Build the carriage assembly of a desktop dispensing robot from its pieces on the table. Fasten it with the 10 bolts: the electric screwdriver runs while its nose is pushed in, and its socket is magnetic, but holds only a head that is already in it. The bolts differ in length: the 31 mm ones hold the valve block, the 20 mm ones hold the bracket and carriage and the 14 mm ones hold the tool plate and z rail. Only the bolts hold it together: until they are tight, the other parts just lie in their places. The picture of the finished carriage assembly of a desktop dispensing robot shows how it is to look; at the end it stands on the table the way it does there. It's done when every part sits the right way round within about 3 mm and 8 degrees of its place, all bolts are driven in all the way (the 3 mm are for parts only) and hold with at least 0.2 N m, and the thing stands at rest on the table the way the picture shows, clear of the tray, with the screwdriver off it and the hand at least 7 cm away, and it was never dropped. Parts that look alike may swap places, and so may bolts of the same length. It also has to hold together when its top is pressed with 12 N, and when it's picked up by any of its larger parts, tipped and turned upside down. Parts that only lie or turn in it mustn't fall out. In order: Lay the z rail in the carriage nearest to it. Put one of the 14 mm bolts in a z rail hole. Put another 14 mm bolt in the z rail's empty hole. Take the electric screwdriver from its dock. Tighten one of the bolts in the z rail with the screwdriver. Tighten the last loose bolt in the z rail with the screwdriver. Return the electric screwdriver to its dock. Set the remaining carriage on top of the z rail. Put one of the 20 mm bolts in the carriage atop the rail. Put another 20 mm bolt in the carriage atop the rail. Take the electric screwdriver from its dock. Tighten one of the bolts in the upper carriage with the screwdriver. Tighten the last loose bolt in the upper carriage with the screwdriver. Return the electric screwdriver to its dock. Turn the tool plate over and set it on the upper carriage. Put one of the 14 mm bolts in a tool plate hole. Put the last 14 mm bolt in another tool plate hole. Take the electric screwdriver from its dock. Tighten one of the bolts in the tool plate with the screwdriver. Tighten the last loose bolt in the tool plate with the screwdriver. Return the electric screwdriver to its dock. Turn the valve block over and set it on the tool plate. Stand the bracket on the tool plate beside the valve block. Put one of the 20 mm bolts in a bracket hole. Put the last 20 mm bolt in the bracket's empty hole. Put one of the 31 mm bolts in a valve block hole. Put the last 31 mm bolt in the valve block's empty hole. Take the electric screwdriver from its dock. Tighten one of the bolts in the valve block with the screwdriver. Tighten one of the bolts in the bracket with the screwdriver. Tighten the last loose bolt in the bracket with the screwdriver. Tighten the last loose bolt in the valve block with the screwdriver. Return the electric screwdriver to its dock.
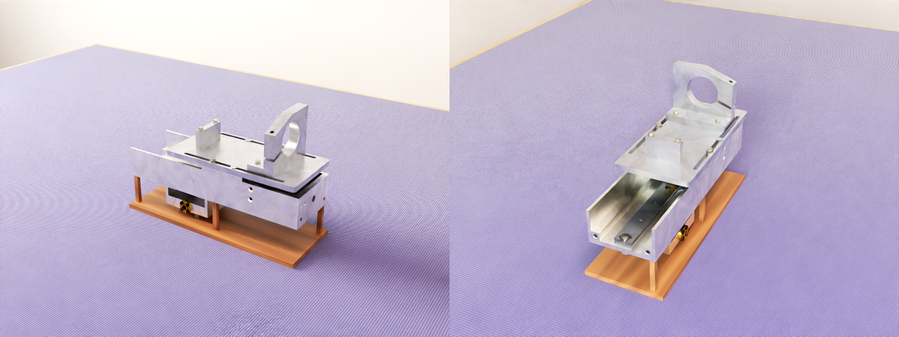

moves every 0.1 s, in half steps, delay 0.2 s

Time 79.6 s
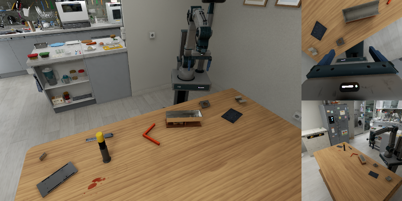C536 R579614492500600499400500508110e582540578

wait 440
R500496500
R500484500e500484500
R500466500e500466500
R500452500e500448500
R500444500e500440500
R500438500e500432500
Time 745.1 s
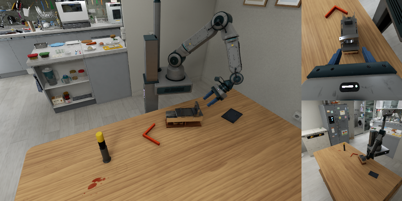C536 R594660462438578497495499600050e607542509

R573536518499514434500
R573536518494518433500
R575534517492522434500
R573534518491524436500
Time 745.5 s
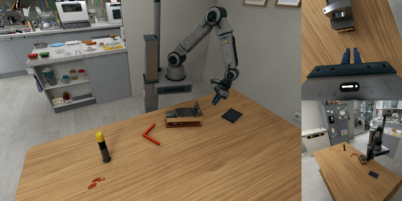C536 R610666466478598500503501600011e596535507

R573532516490526439500
R570532514486530440500
R568530515484532442500e439546396
R571530518483534445500
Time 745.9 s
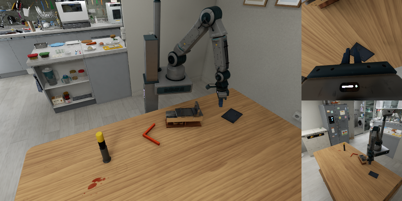C536 R623672469516599494518503598011e585534498

R577530518482536447500
R579534518480536449500
R581536517479536454500
R581542517478536458500
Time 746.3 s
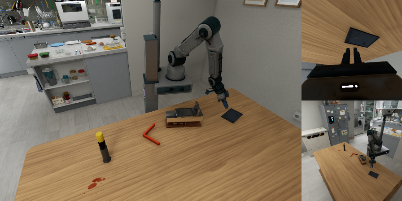C536 R639678471550582471545504589011e579546479

R577546518477536463500
R567548517480532470500
R554544516484526477500
R536540511488518485500
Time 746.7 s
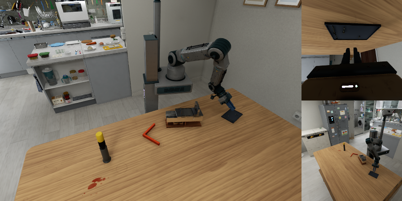C536 R653685474559563450564502577011e596571469

R517534508494510491500
R505522503497504497500
R501510502499502498500
hold
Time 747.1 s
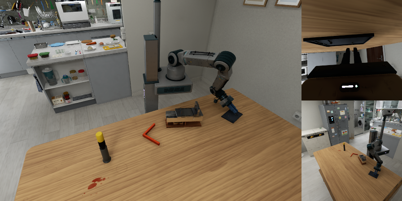C536 R661694476558551436574500567011e609590471

R500500500
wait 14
R500502500
R502508501
R506514500
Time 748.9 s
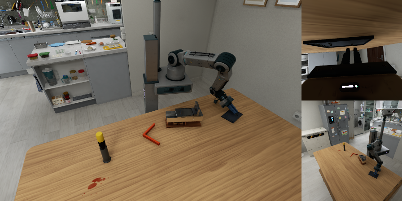C536 R661695476558550436575500567011e610591471

R506512498
R506510498
R504508499
R502508499
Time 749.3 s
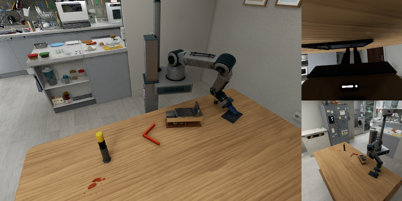C536 R662697476558550436575500567011e611593471

R500506500
R500504500
R500504500
hold
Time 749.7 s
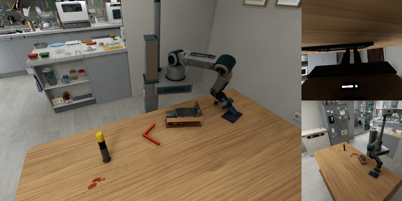C536 R662698476558550436575500567011e611595471

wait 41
R500504500501500502489
hold
hold
hold
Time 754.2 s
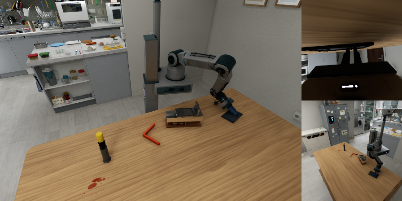C536 R663698476558550435575500567009e611595471

R500496500
R499484498e497478505
R499462498
R498440501
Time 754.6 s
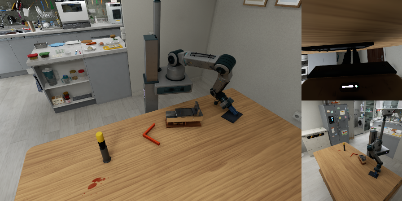C536 R663698476558550436575500567006e611595471

R509424494494494502500
R529418484484480509500
R542416478473468514500
R542414480465460518500
